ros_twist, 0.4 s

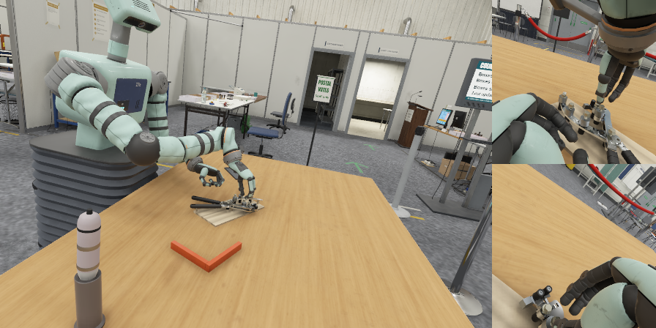R 604 -83 67, 10 4 -99, 82 -57 6, 14, tips 13 26 104, 20 53 105, 5 53 105. L 482 -55 54, 44 -74 -50, -86 -51 0, 4, tips 15 -27 90, 15 -52 91, 5 -36 62. Base. Camera 739 -945 449, -16 94 -30, 97 21 14

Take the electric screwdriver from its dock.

right_twist: {linear: {x: -0.001, y: -0.001, z: 0.004}, angular: {x: 0.00, y: 0.00, z: 0.00}}
right_gripper: {position: 0.014}
right_thumb: {thumb_x: 0.000, thumb_y: 0.000, thumb_z: 0.000}
right_index: {index_x: 0.000, index_y: 0.000, index_z: 0.000}
right_middle: {middle_x: 0.000, middle_y: 0.000, middle_z: 0.000}
left_twist: {linear: {x: -0.001, y: 0.004, z: 0.006}, angular: {x: 0.00, y: 0.00, z: 0.00}}
left_gripper: {position: 0.004}
left_thumb: {thumb_x: 0.000, thumb_y: 0.000, thumb_z: 0.000}
left_index: {index_x: 0.000, index_y: 0.000, index_z: 0.000}
left_middle: {middle_x: 0.000, middle_y: 0.000, middle_z: 0.000}
cmd_vel: {linear: {x: 0.000, y: 0.000}, angular: {z: 0.000}}
